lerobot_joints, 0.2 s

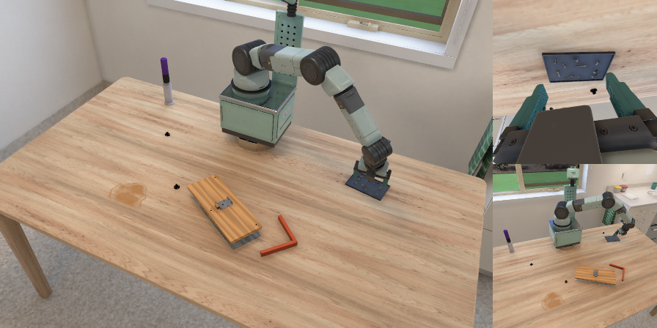R joints -63 66 9 70 18 56 54, 134 525 90, -42 -1 -91, 3 -100 0, 94. Camera 1369 608 1160, -68 -32 -66, -44 90 1
{"j1.pos": -63.0, "j2.pos": 65.8, "j3.pos": 8.6, "j4.pos": 70.1, "j5.pos": 18.1, "j6.pos": 56.3, "j7.pos": 53.9, "grip.pos": 100}

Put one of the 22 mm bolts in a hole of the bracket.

{"j1.pos": -63.0, "j2.pos": 65.8, "j3.pos": 8.6, "j4.pos": 69.8, "j5.pos": 18.1, "j6.pos": 56.6, "j7.pos": 54.0, "grip.pos": 57}
